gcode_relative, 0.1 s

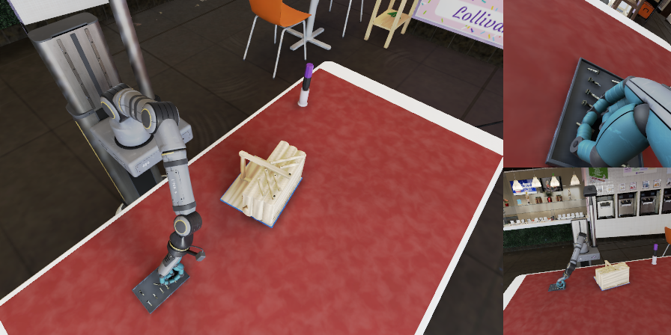R 561 -231 -2, 26 -5 -96, -28 -96 -3, 0, tips 15 34 89, 16 46 89, 5 38 54. Base. Camera 921 -293 946, -41 46 -79, 74 67 1

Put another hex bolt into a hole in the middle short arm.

G91 G1 X-0.4 Y0.6 Z0.6 A0.0 B0.0 C0.0 S0.2
